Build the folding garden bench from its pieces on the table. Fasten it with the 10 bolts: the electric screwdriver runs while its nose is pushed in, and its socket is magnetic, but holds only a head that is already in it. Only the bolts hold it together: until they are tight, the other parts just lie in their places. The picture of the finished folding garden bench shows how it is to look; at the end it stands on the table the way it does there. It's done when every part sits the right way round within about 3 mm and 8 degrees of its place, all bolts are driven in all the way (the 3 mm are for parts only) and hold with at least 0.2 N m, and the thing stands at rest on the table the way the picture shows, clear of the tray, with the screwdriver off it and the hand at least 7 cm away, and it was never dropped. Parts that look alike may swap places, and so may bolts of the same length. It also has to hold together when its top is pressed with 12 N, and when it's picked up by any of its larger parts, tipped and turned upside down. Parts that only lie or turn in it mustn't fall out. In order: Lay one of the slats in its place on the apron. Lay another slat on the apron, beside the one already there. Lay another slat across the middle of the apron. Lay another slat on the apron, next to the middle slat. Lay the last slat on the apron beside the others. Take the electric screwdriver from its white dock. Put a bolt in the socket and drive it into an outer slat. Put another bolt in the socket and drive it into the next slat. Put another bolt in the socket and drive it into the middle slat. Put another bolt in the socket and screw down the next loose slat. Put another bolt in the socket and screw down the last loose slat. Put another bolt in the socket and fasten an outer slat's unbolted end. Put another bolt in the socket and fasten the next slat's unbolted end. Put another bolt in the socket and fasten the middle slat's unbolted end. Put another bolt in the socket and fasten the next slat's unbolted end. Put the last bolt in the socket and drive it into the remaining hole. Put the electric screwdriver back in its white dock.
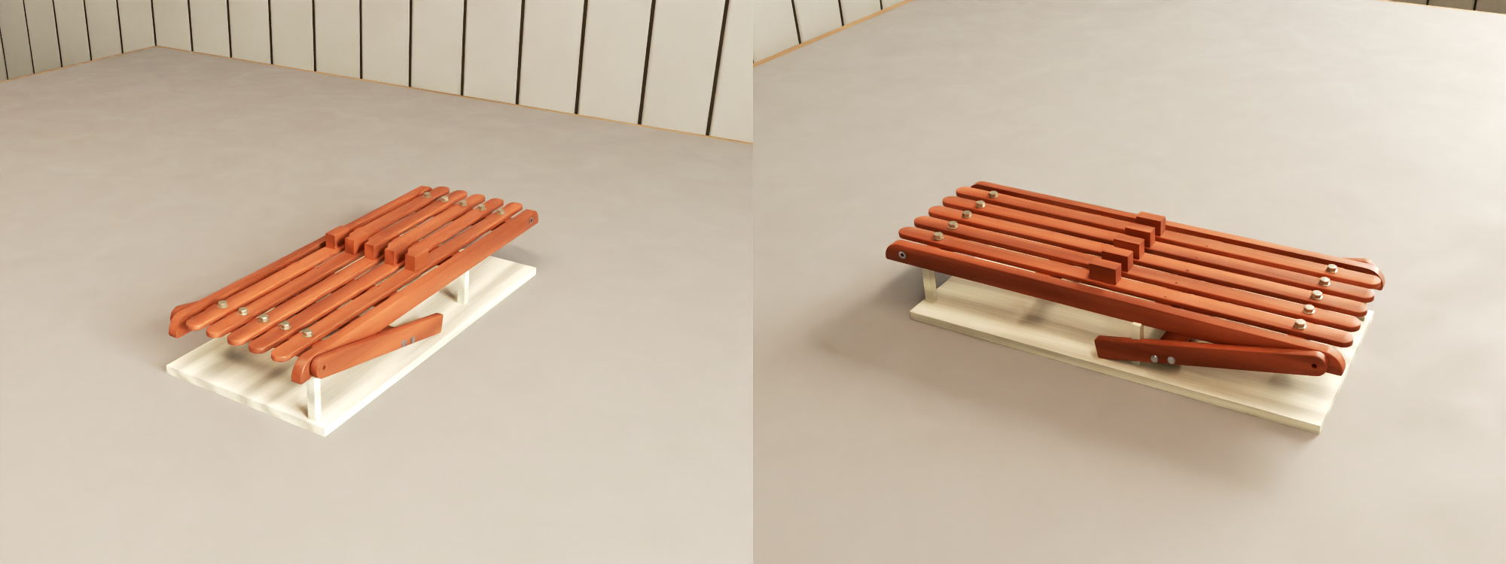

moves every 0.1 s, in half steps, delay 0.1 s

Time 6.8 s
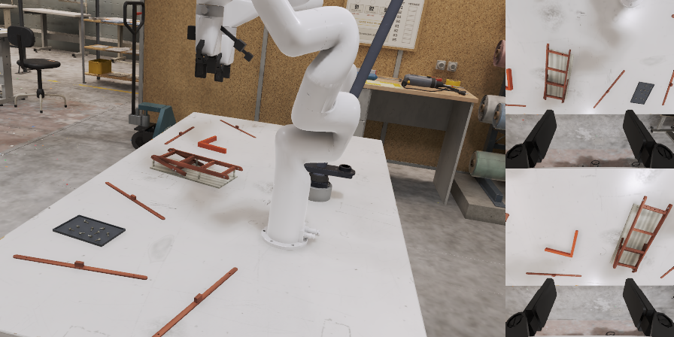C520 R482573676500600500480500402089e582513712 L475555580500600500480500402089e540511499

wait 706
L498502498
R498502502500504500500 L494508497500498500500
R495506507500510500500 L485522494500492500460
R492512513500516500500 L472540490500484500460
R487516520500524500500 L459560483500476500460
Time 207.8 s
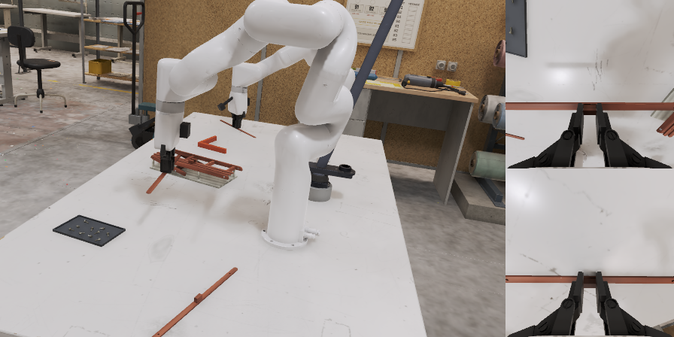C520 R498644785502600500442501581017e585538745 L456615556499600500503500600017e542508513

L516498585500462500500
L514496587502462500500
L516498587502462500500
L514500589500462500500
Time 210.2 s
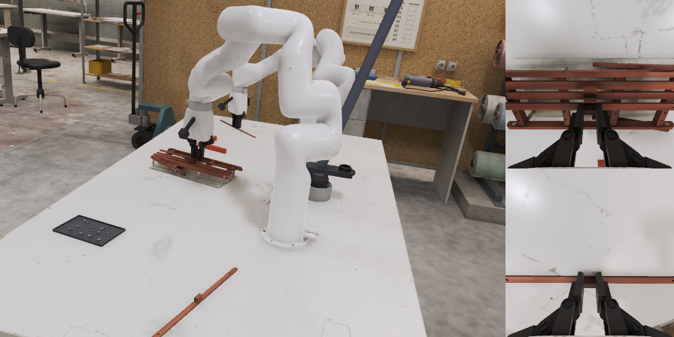C520 R498644785501600500442501581017e585538745 L468631627500600500410500543017e522516554

L500500500500498500500
L500500500
hold
hold
hold
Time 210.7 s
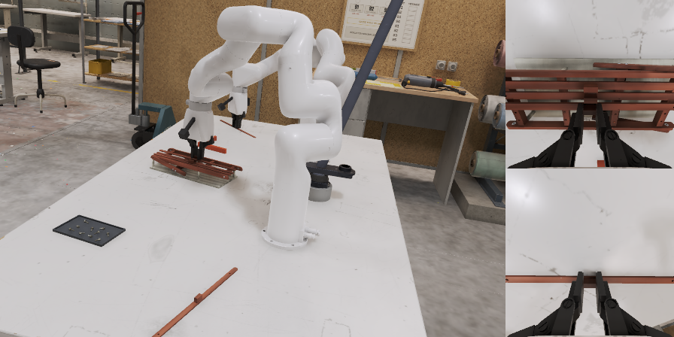C520 R498644785501600500442501581017e585538745 L468631627500600500410500543017e522516554

hold
hold
hold
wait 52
L501500504498500502500
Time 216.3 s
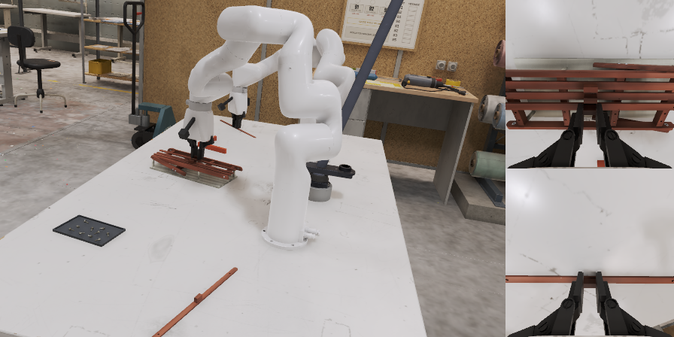C520 R498644785501600500442501581017e585538745 L468631627500600500410500543017e522516554

L503502506
L503504506
L498506502
L498504500
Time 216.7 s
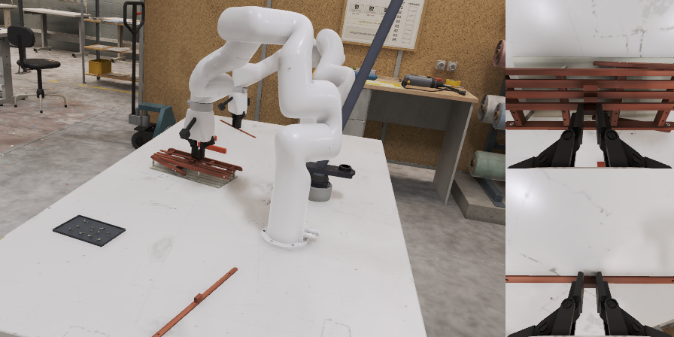C520 R498644785501600500442500581017e585538745 L468632628499600499410500543017e522516555

L500504500
hold
L500504500
hold
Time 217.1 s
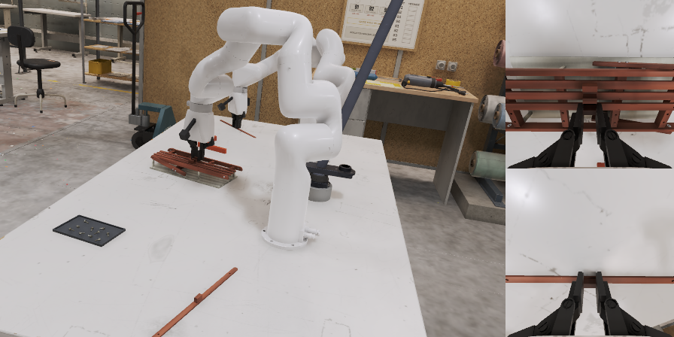C520 R498644785501600500442500581017e585538745 L468632628499600499410500543017e521516555

L502504500
hold
L500502500
hold
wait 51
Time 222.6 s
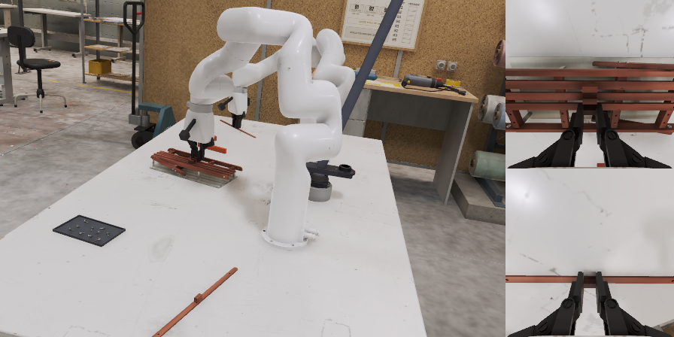C520 R498644785501600500442500581017e585538745 L468633628499600499410500543017e521516555

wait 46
L500502500498500500515
L500502500498500500513
L500502500500500500500
hold
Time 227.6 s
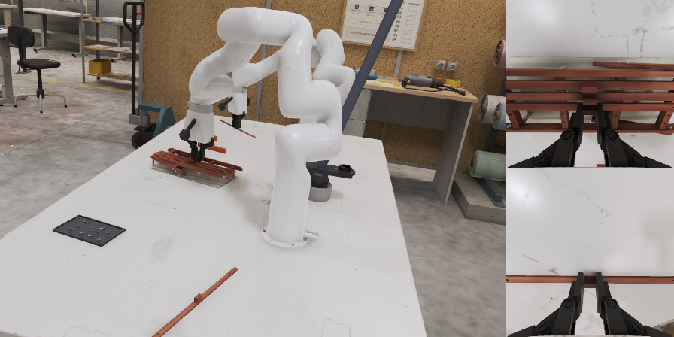C520 R498644785501600500442500581017e585538745 L468633627499600498410500543025e521516555

hold
hold
R500498500 L500498500
R500494500 L500494500
R500488500 L500488498
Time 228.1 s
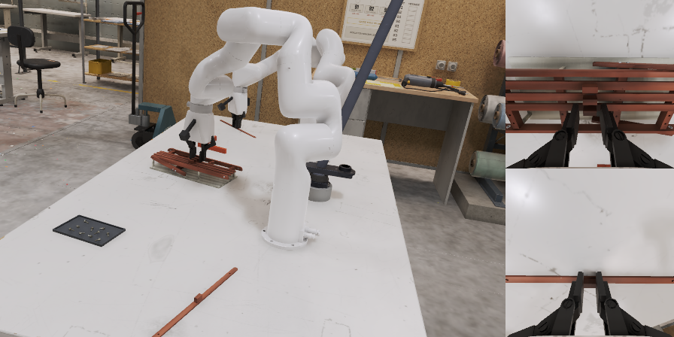C520 R498643785501600500442501581017e585538745 L468633628499600499410500543030e521516555

R500476500 L499476494500502500500
R500464498500502500500 L496462486500504500500
R499450494500506500500 L492448469500510500500
R498446482500510500500 L489442447500516500500
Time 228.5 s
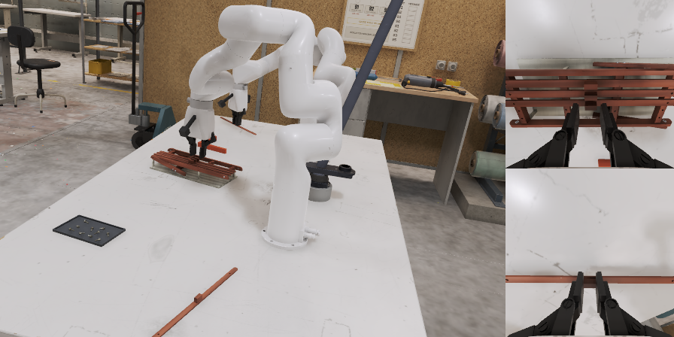C520 R497638785501600501443500582017e586535742 L468627626499600499411500545030e523514550

R494444471500518500500 L488444425500522500500
R492452453498526498500 L492452412500524498500
R490460439500534500500 L495462402500526498500
R486468427500538500500 L496468400500526500500
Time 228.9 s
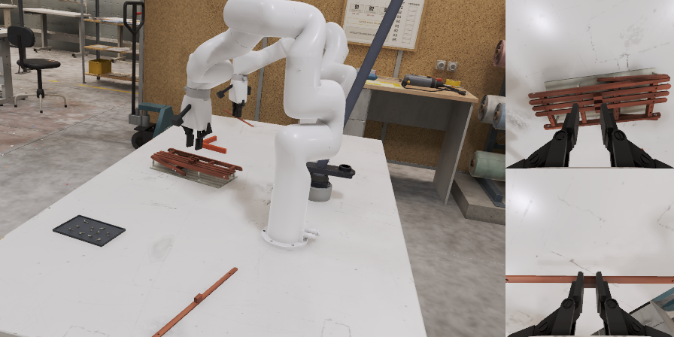C520 R496627777501600500456500590017e587527735 L466616609499600500419499558030e530508535

R487476421500538500500 L500476393498526500500
R488478423498538500500 L502480395498526498500
R487482419498540500500 L502482393498526498500
R485484419500538500500e495476464 L503486391500526498500
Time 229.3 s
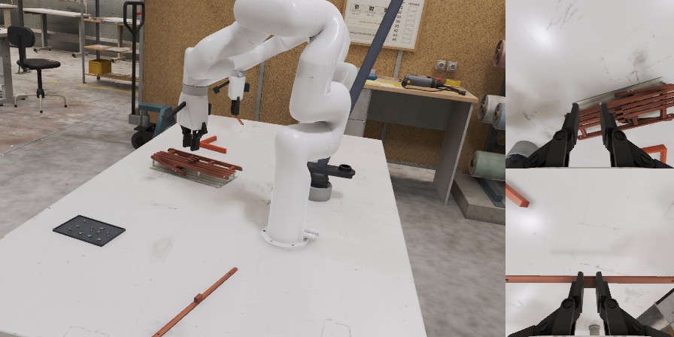C520 R493621759501600500487500599017e586520725 L466610584499600499434500575030e539507519

R485488417500538500500 L505490390500526500500
R485488421498538500500 L505492390498526500500e549516431
R485490419498538500500 L506494392498526498500
R487492419500538500500 L508496392500524498500
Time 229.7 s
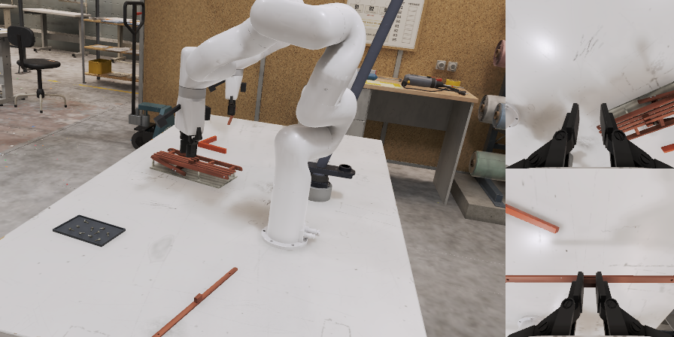C520 R490618742502600499516500599017e585516718 L467608561499600500450500586030e550511504

R485490417500538500500 L509500390500524500500
R483490420500538500500e497490480 L509502390498526500500
R485494421500538500500 L510502394498526500500
R487496417498538500500 L512504393498526498500e554536466
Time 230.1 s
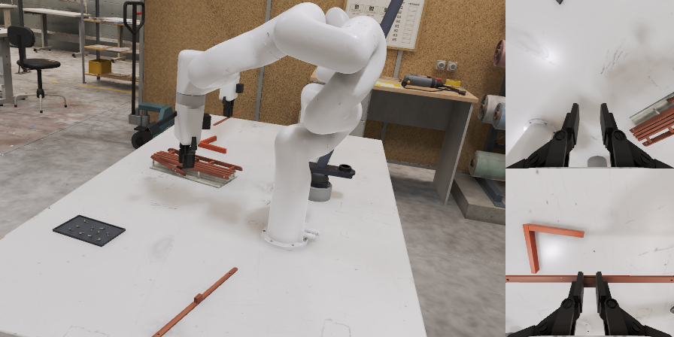C520 R487617727501600500540500592017e583513713 L469608541499600500465499594030e563517495

R485494417500538502500 L514506393498526498500
R485494421500538502500 L516510395498526498500
R485494417498538500500 L515510391498524500500
R487496419498538500500e484492484 L516514395498526500500e544530494
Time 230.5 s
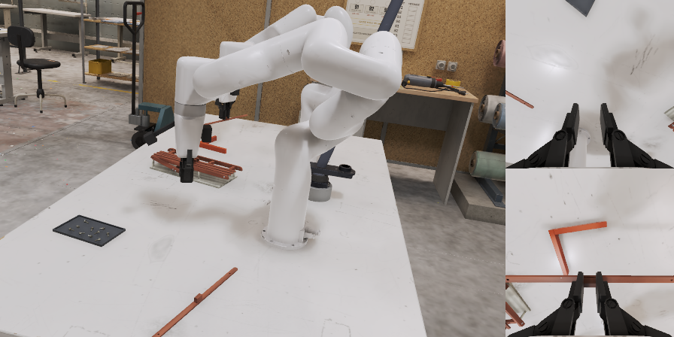C520 R484615707501600499566500575017e581511708 L473610516499600501485499599030e574525491

R484496415500538500500 L518516393498526500500
R485498417500538500500 L518518395498526500500
R484496415500540500500 L520522392498524500500e525518503
R485496417500540500500 L522524392498526500500
